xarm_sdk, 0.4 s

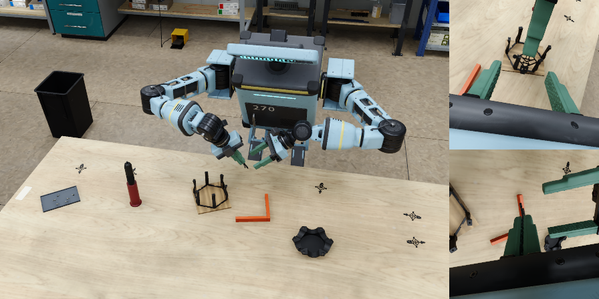R 456 -82 961, -19 50 -84, -29 79 54, 2. L 440 -31 962, 28 -78 -55, -93 -37 4, 65. Base. Camera 1745 185 2098, -75 -19 -64, -23 97 -3
right.set_servo_cartesian([455.9, -82.4, 960.8, 147.6, -0.1, -159.7])
right.set_gripper_position(14)
left.set_servo_cartesian([439.9, -31.2, 962.4, 175.7, -56.3, -64.9])
left.set_gripper_position(506)
base.move(0.0, 0.0, 0.0)

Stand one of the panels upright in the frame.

right.set_servo_cartesian([453.6, -103.9, 942.3, 158.7, 0.6, -157.4])
right.set_gripper_position(3)
left.set_servo_cartesian([437.3, 53.6, 949.6, 157.4, -45.2, -37.9])
left.set_gripper_position(483)
